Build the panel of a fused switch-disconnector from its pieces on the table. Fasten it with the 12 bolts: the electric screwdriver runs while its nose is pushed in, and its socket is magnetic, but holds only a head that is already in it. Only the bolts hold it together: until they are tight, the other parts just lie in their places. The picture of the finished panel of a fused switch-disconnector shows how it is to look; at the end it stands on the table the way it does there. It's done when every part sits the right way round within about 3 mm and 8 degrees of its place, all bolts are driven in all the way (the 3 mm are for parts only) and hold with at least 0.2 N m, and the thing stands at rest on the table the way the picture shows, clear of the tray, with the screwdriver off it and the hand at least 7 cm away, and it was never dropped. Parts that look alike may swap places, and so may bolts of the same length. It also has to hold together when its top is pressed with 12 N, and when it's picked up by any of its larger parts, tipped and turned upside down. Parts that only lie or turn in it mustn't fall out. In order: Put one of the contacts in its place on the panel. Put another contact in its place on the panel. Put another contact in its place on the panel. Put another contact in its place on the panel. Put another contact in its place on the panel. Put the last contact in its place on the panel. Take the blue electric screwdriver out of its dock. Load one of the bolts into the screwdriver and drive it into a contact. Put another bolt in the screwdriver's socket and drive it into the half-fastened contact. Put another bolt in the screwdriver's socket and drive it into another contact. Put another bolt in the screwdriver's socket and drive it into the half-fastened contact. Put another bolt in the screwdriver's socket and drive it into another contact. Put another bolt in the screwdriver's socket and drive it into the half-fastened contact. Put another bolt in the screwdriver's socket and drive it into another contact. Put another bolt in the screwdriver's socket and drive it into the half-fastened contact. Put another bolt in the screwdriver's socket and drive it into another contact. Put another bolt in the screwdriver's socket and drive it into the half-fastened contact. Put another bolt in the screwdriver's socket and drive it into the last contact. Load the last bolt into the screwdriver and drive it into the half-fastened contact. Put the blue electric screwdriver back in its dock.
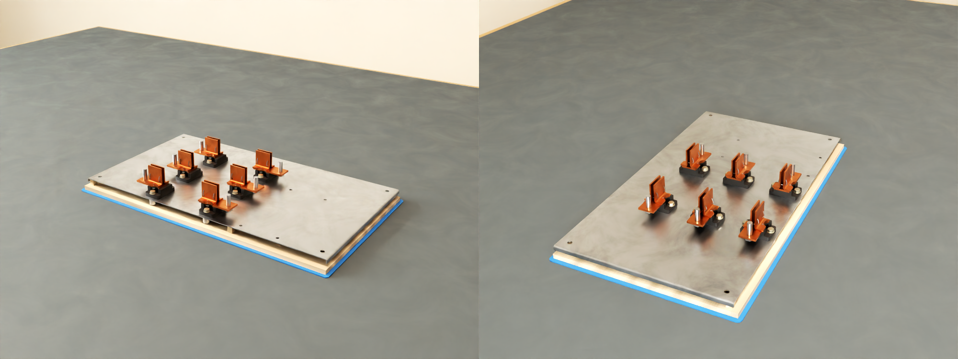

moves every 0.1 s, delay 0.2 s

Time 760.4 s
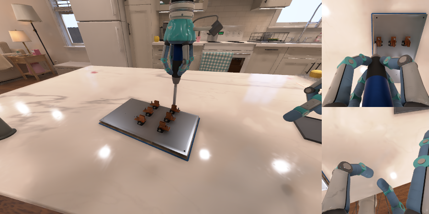C534 R580532289500600500512500401014t500486612i595500610m500514611r404500609e638490246 L513523336500600498533498405023t500520621i517500622m500483622r481500622e450467302

L499498499i461497466m501539466r539497467
L500498499i461497466m501539466r539497467
Li461497466m501539466r539497467
Li461497466m501540466r539497467
